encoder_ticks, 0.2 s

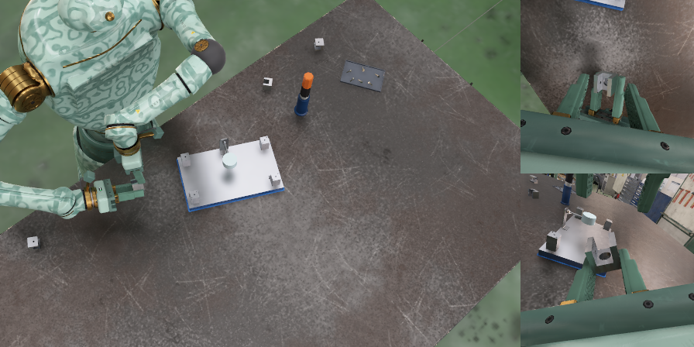R joints 9 61 -29 124 137 -25 68, 416 -139 152, 42 90 -14, 78 -28 56, 31. L joints 120 -8 -101 93 126 -93 8, 405 -115 225, 19 0 -98, 85 -49 17, 48. Torso joints 273. Base. Camera 1123 -407 1795, -29 32 -90, 66 75 6
2153,2737,1718,3457,3608,1762,2819,31,3415,1953,899,3110,3478,993,2137,48,273,0,0,2048

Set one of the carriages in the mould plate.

2137,2716,1699,3489,3642,1851,2890,0,3415,1953,899,3110,3478,994,2137,48,274,0,0,2048
